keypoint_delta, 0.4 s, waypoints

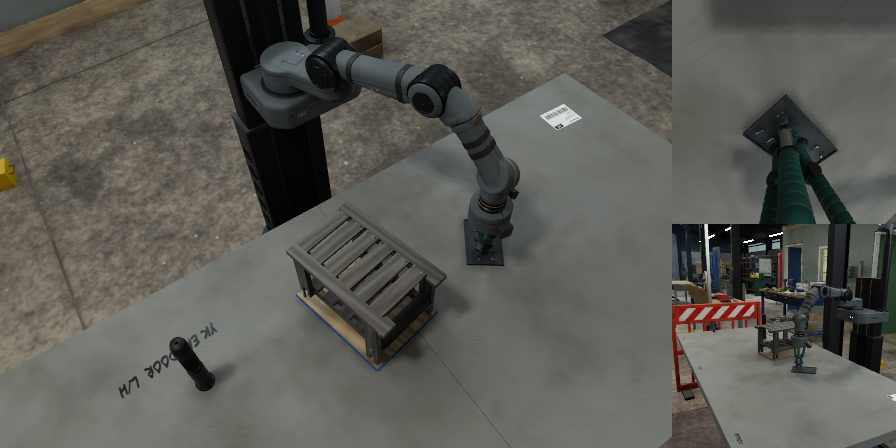R 283 1228 809, 0 100 0, -100 0 8, 9. Base. Camera 1242, -7 80 60, 100 8 0

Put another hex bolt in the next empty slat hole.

R384375439589469532602489526 B500500500
